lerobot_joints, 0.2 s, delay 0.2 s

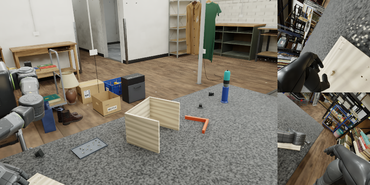R joints 113 45 -57 110 -101 110 -121, 473 -196 339, 0 0 -100, 100 0 0, 96, tips 15 -12 123, 21 106 124, 4 106 125, -13 107 122, -28 104 102. L joints 90 -4 -85 50 33 -102 69, 649 65 50, -15 40 -90, -88 -46 -6, 10, tips 17 -30 106, 18 -65 107, 6 -43 74, -10 -40 66, -22 -39 60. Torso joints 180. Base. Camera 1330 94 600, -78 52 -35, 57 82 -4
{"right_j1.pos": 112.7, "right_j2.pos": 44.9, "right_j3.pos": -57.1, "right_j4.pos": 110.2, "right_j5.pos": -101.1, "right_j6.pos": 109.9, "right_j7.pos": -121.4, "right_grip.pos": 100, "right_thumb_x.pos": 15.0, "right_thumb_y.pos": -12.0, "right_thumb_z.pos": 123.1, "right_index_x.pos": 21.1, "right_index_y.pos": 105.6, "right_index_z.pos": 124.2, "right_middle_x.pos": 4.0, "right_middle_y.pos": 106.2, "right_middle_z.pos": 125.3, "right_ring_x.pos": -12.5, "right_ring_y.pos": 106.7, "right_ring_z.pos": 121.6, "right_little_x.pos": -28.1, "right_little_y.pos": 104.3, "right_little_z.pos": 102.2, "left_j1.pos": 90.1, "left_j2.pos": -3.6, "left_j3.pos": -84.6, "left_j4.pos": 50.1, "left_j5.pos": 33.5, "left_j6.pos": -102.1, "left_j7.pos": 68.6, "left_grip.pos": 10, "left_thumb_x.pos": 17.3, "left_thumb_y.pos": -29.6, "left_thumb_z.pos": 105.7, "left_index_x.pos": 17.5, "left_index_y.pos": -64.9, "left_index_z.pos": 107.4, "left_middle_x.pos": 6.1, "left_middle_y.pos": -43.4, "left_middle_z.pos": 74.3, "left_ring_x.pos": -10.0, "left_ring_y.pos": -39.8, "left_ring_z.pos": 65.7, "left_little_x.pos": -21.5, "left_little_y.pos": -38.9, "left_little_z.pos": 59.5, "t1.pos": 180.3, "forward.pos": 0.0, "left.pos": 0.0, "turn_left.pos": 0.0}

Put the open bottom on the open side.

{"right_j1.pos": 112.7, "right_j2.pos": 44.9, "right_j3.pos": -57.1, "right_j4.pos": 110.2, "right_j5.pos": -101.1, "right_j6.pos": 109.9, "right_j7.pos": -121.4, "right_grip.pos": 100, "right_thumb_x.pos": 14.9, "right_thumb_y.pos": -11.9, "right_thumb_z.pos": 123.1, "right_index_x.pos": 21.1, "right_index_y.pos": 105.6, "right_index_z.pos": 124.3, "right_middle_x.pos": 3.9, "right_middle_y.pos": 106.2, "right_middle_z.pos": 125.3, "right_ring_x.pos": -12.6, "right_ring_y.pos": 106.7, "right_ring_z.pos": 121.6, "right_little_x.pos": -28.2, "right_little_y.pos": 104.3, "right_little_z.pos": 102.2, "left_j1.pos": 88.8, "left_j2.pos": -4.2, "left_j3.pos": -84.9, "left_j4.pos": 48.5, "left_j5.pos": 32.7, "left_j6.pos": -100.9, "left_j7.pos": 69.2, "left_grip.pos": 10, "left_thumb_x.pos": 17.3, "left_thumb_y.pos": -29.1, "left_thumb_z.pos": 106.1, "left_index_x.pos": 17.6, "left_index_y.pos": -64.4, "left_index_z.pos": 107.1, "left_middle_x.pos": 6.1, "left_middle_y.pos": -43.5, "left_middle_z.pos": 74.6, "left_ring_x.pos": -10.1, "left_ring_y.pos": -39.9, "left_ring_z.pos": 65.5, "left_little_x.pos": -21.0, "left_little_y.pos": -39.1, "left_little_z.pos": 59.3, "t1.pos": 180.4, "forward.pos": 0.0, "left.pos": 0.3, "turn_left.pos": 0.0}
